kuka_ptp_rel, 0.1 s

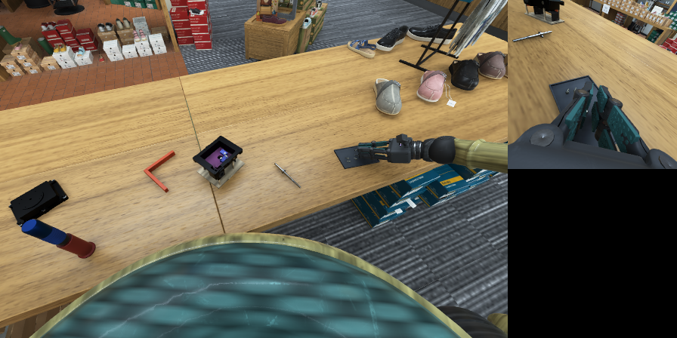R joints 128 72 18 107 4 -32 -113, 678 -390 41, 38 79 -49, 90 -43 0, 10. Torso joints 573. Base. Camera 124 -2 652, 59 4 -81, 6 -100 0

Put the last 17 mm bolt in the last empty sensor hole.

PTP_REL {A1 -0.22, A2 -0.05, A3 0.15, A4 -0.17, A5 0.11, A6 -0.11, A7 -0.08}
SET_base({forward -0.1, left 0.0, turn_left -0.05})
